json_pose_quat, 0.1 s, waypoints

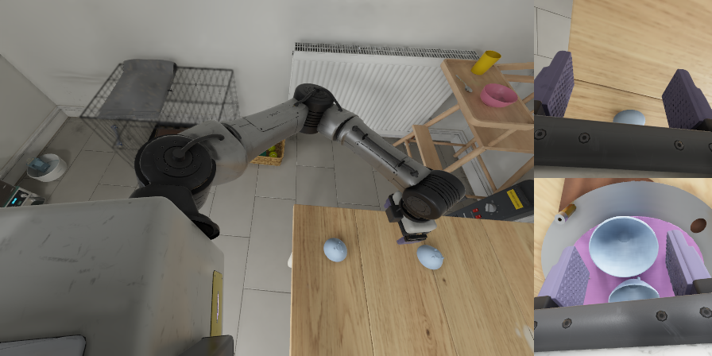R 352 -664 68, -12 -11 -99, -72 70 1, 76. L 528 205 97, 19 -2 -98, -3 -100 1, 88. Base. Camera 165 66 626, 4 49 -87, 100 -8 0
{"right": {"position": [0.352, -0.664, 0.068], "rotation": [0.075, 0.387, -0.918, 0.029], "gripper": 0.076}, "left": {"position": [0.528, 0.205, 0.097], "rotation": [0.007, 0.995, -0.016, 0.094], "gripper": 0.088}, "base": [0.000, 0.000, 0.000]}

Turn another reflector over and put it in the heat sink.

{"right": {"position": [0.352, -0.662, 0.083]}, "left": {"position": [0.576, 0.141, 0.062], "rotation": [0.013, 0.991, -0.081, 0.105]}, "base": [0.000, 0.000, 0.001]}
